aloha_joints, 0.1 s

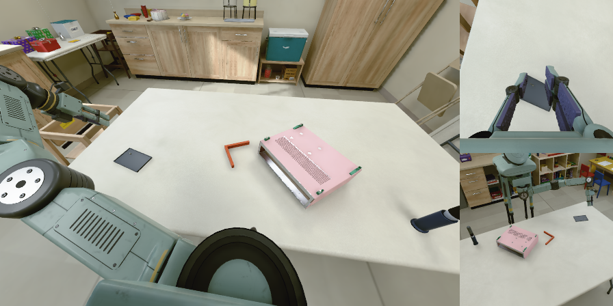R joints -81 98 78 34 67 86 31, 660 594 197, 52 -13 -84, 15 -96 24, 31. Torso joints 607. Base. Camera 234 11 574, 65 9 -75, 13 -99 0
[-1.409, 1.715, 1.365, 0.587, 1.172, 1.508, 0.550, 0.26, 0.607, 0.000, 0.000, 0.000]

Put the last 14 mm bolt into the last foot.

[-1.346, 1.717, 1.474, 0.591, 1.248, 1.502, 0.285, 0.25, 0.607, 0.000, 0.000, 0.000]
